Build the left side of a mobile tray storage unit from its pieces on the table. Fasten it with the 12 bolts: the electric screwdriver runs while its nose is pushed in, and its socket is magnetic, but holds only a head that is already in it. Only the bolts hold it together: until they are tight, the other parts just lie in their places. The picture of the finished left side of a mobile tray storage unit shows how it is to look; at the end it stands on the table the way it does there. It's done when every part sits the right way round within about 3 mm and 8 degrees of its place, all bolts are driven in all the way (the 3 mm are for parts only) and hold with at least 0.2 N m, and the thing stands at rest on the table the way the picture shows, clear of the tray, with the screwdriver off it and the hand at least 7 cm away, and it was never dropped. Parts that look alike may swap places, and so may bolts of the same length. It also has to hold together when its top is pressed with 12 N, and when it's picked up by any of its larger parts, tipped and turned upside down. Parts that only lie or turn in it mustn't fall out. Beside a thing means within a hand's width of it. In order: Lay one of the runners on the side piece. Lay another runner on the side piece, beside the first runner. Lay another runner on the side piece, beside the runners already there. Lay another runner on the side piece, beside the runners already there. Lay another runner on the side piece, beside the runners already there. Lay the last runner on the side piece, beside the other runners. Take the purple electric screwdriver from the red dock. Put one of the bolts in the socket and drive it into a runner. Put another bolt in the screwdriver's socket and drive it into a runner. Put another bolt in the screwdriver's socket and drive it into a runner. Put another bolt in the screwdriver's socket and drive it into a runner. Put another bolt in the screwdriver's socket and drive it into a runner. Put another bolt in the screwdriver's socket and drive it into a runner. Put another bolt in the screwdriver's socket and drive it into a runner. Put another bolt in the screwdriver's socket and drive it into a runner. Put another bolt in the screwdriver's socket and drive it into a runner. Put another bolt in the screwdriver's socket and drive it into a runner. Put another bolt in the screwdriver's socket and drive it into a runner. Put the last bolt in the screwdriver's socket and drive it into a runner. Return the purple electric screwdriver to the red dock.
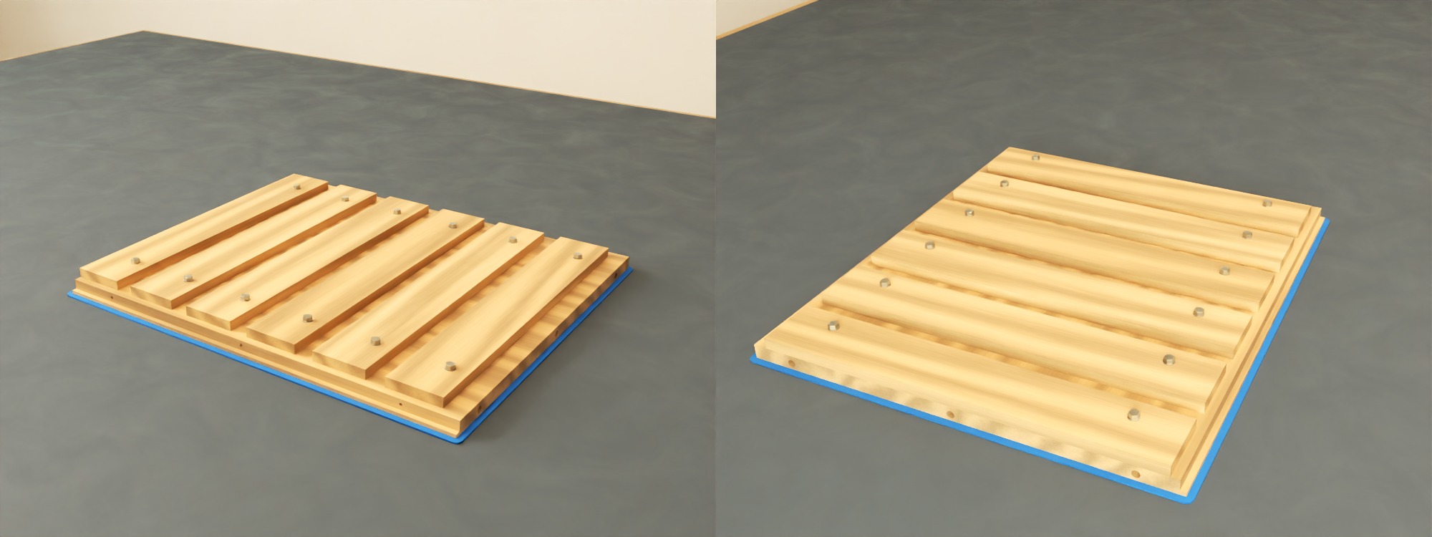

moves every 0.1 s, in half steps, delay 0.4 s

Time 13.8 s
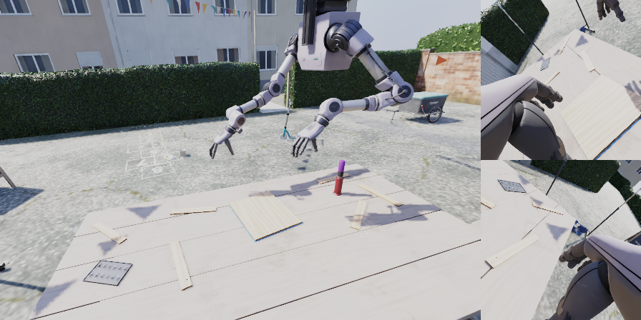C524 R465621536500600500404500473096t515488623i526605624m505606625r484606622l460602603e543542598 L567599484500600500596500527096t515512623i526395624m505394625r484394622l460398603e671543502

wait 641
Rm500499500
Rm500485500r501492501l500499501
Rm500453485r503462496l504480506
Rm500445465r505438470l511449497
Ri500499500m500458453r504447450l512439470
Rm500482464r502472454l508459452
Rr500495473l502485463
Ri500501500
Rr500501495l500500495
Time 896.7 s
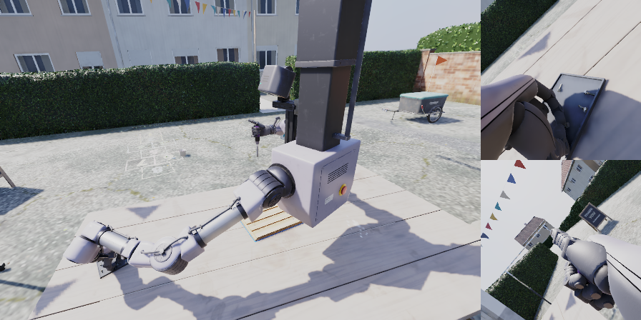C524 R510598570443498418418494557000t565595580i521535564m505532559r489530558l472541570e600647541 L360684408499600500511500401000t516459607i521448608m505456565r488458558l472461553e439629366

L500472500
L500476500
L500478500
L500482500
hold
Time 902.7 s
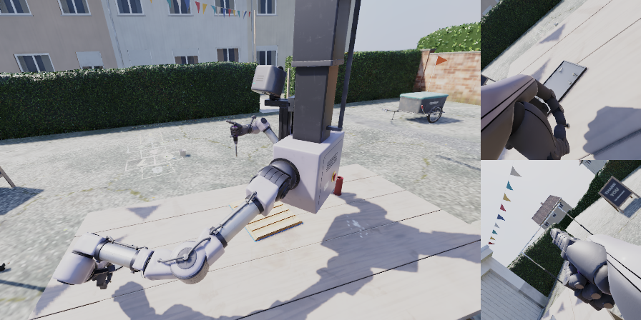C524 R471598573469498405405494531000t565595580i521535564m505532559r489530558l472541570e566647570 L373675375499600500539500408000t516459607i521448609m505456567r488459559l472461554e461624354

B502495511
B504490521
B508481538
B512472554
B515466565
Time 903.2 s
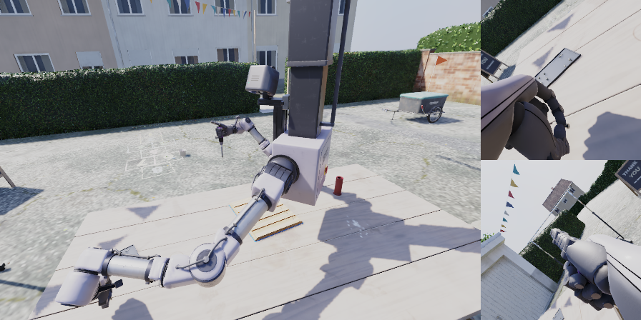C524 R456598570480498402402494520000t565595580i521535564m505532559r489530558l472541570e551647579 L382675362499600499549500413000t516459607i521448609m505456567r488459559l472461554e470624352

B517464571
B517464571
B516467567
B513472556
B510478544
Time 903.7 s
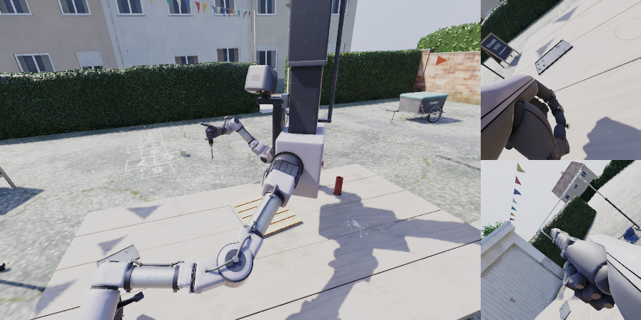C524 R436598563501498400400494499000t565595580i521535564m505532559r489530558l472541570e529647590 L407675344499600499566500425000t516459607i521448609m505456567r488459559l472461554e493624353

B506487527
B502494512
B500494512
B500486526
B500476544
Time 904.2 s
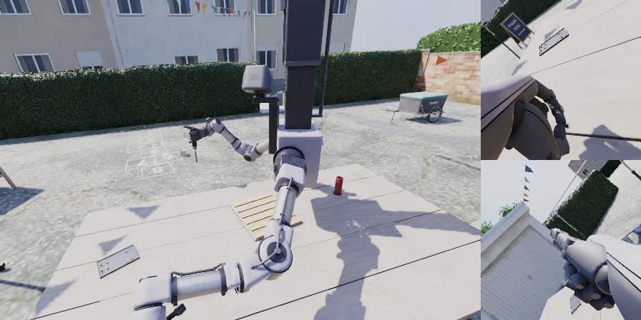C524 R420598555517498402402494483000t565595580i521535564m505532559r489530558l472541570e506647597 L427675335499600499577500437000t516459607i521448609m505456567r488459559l472461554e514624357

B501468558
B502463566
B503461571
B502462569
B502465564
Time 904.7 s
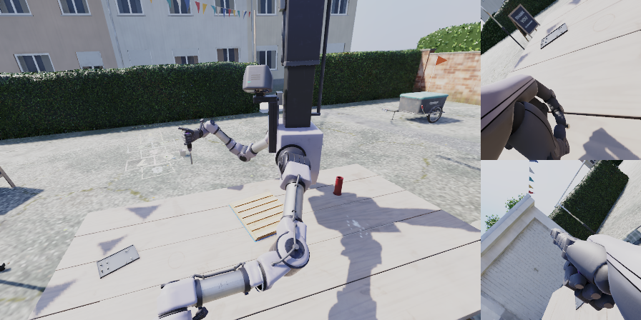C524 R414598546530498405405494470000t565595580i521535564m505532559r489530558l472541570e494647599 L451675329500600499585500448000t516459607i521448609m505456567r488459559l472461554e530624362

B502470554
B501479539
B500489521
B499495511
B497492515
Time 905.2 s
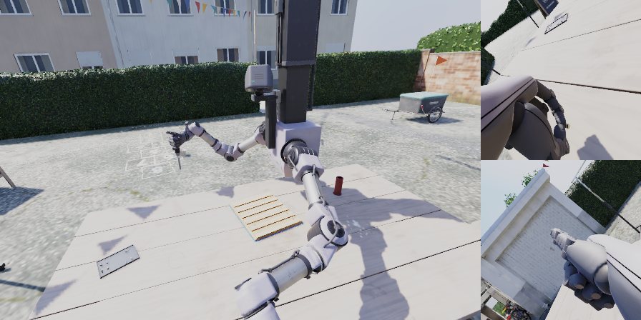C524 R405598531551498414414494449000t565595580i521535564m505532559r489530557l472541570e470647600 L489675327500600499595500468000t516459607i521448609m505456567r488459559l472461554e560624378

B494484531
B491474549
B488467561
B487463568
B487462570
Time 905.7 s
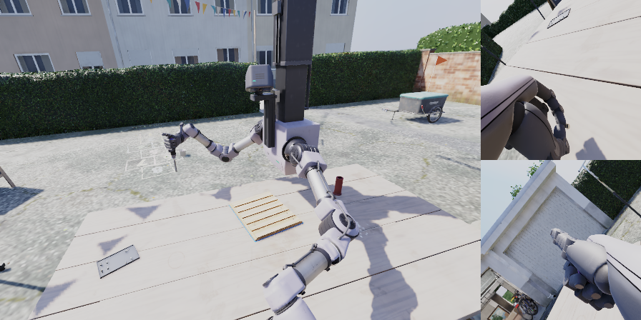C524 R404598524558498419419494442000t565595580i521535564m505532559r489530557l472541570e463647600 L505674328500600499597500476000t516459607i521448609m505456567r488459559l472461554e571624385

B488464567
B489469559
B491475547
Rr500501497 B494483532
B497492516
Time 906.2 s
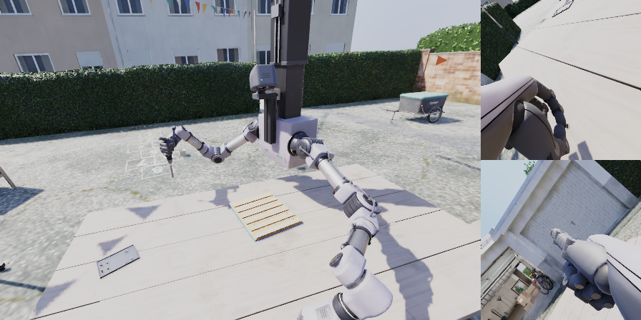C524 R407598508576498435435494424000t565595580i521535564m505532559r489530557l472541570e447647595 L552675342500600499600500500000t516459607i521448609m505456567r488459559l472461554e602624412

B497496511
B492492521
B485485539
B480478555
B476473565
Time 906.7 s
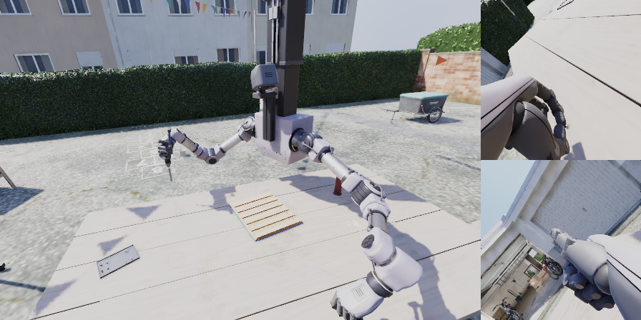C524 R409598502581498442442494419000t565595580i521535564m505532559r489530557l472541570e440647592 L568675349500600499600500509000t516459607i521448609m505456567r488459559l472461554e614624426

B474470570
Li500504498 B474470570
B476473565
B480478554
Li500503498 B486484540
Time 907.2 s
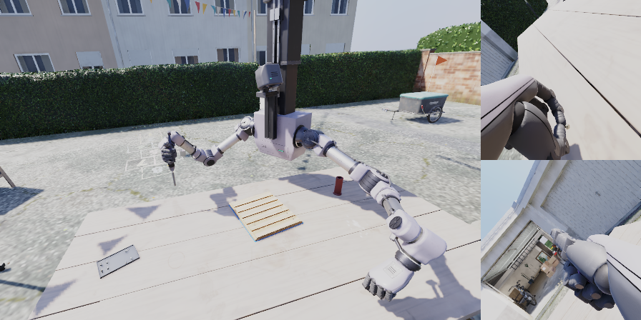C524 R422598491591498459459494409000t565595580i521535564m505532559r489530557l472541570e435647584 L608675371500600499596500528000t516459607i521448609m505456567r488459559l472461554e638624456

B492491523
B496497511
B493497514
B486494529
B478489546
